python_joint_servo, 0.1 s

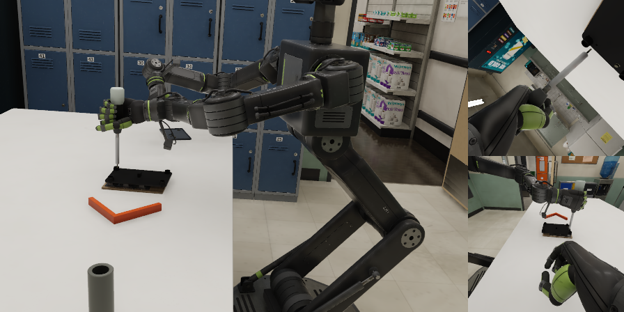R joints 43 52 -29 81 110 -99 -31, 417 -275 113, -50 27 -82, 44 90 2, 0, tips 17 37 106, 19 57 108, 6 44 74, -10 40 66, -22 39 60. L joints 78 15 -96 90 -7 -69 1, 651 17 178, 86 50 -4, -49 86 17, 0, tips 35 -66 102, 20 -37 69, 5 -36 69, -9 -31 66, -21 -29 65. Torso joints 342. Base. Camera 553 1269 507, -22 -92 -31, -98 21 7
right.servo_j([0.755, 0.899, -0.512, 1.419, 1.917, -1.723, -0.543])
right.gripper.move(0.000)
right.move_thumb(0.017, 0.037, 0.106)
right.move_index(0.019, 0.057, 0.108)
right.move_middle(0.006, 0.044, 0.074)
right.move_ring(-0.010, 0.040, 0.066)
right.move_little(-0.022, 0.039, 0.060)
left.servo_j([1.357, 0.270, -1.678, 1.575, -0.127, -1.199, 0.018])
left.gripper.move(0.000)
left.move_thumb(0.035, -0.066, 0.102)
left.move_index(0.020, -0.037, 0.069)
left.move_middle(0.005, -0.036, 0.069)
left.move_ring(-0.009, -0.031, 0.066)
left.move_little(-0.021, -0.029, 0.065)
torso.move(0.342)
base.move(0.000, 0.000, 0.000)

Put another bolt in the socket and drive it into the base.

right.servo_j([0.782, 0.901, -0.525, 1.435, 1.862, -1.780, -0.728])
right.move_thumb(0.018, 0.036, 0.106)
right.move_index(0.019, 0.057, 0.107)
right.move_middle(0.006, 0.043, 0.074)
right.move_little(-0.021, 0.039, 0.060)
left.servo_j([1.355, 0.272, -1.673, 1.578, -0.122, -1.199, 0.020])
left.move_thumb(0.033, -0.069, 0.099)
left.move_index(0.022, -0.046, 0.056)
left.move_middle(0.005, -0.043, 0.058)
left.move_ring(-0.010, -0.042, 0.049)
left.move_little(-0.023, -0.040, 0.047)
